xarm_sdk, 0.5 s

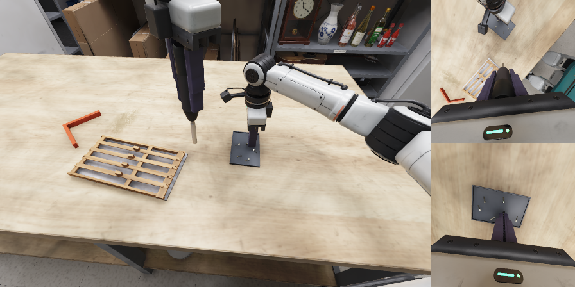R 558 -207 16, -1 -7 -100, 97 -25 0, 2. L 468 -16 275, 0 0 -100, -88 -47 -1, 36. Base. Camera 147 -13 495, 66 -11 -74, -16 -99 0
right.set_servo_cartesian([558.5, -206.8, 15.8, 179.8, 4.0, 75.6])
right.set_gripper_position(13)
left.set_servo_cartesian([468.5, -15.5, 274.8, -179.7, 0.0, -61.8])
left.set_gripper_position(241)
base.move(0.0, 0.0, 0.0)

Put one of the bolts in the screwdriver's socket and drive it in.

right.set_servo_cartesian([558.3, -207.8, 12.8, 179.8, 3.8, 75.7])
right.set_gripper_position(17)
left.set_servo_cartesian([468.8, -15.7, 276.0, -179.7, 0.0, -61.8])
left.set_gripper_position(175)
